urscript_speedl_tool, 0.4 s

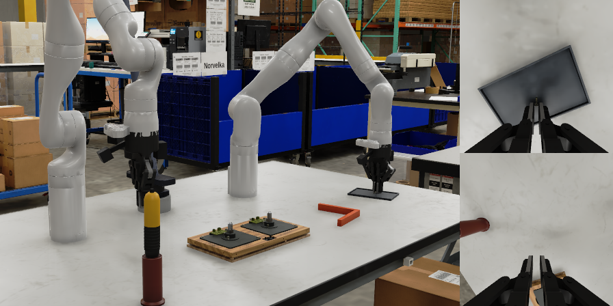R -190 345 1353, 0 100 0, -42 0 91, 11. L 502 486 2070, 0 100 0, -57 0 82, 6. Camera 1275, 0 18 98, 100 -1 0

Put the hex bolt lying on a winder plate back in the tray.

speedl(in_tool([0.000, 0.000, 0.000, 0.00, 0.00, 0.00]), a=5) # right
rq_move(222) # right
speedl(in_tool([0.000, 0.000, 0.000, 0.00, 0.00, 0.00]), a=5) # left
rq_move(192) # left
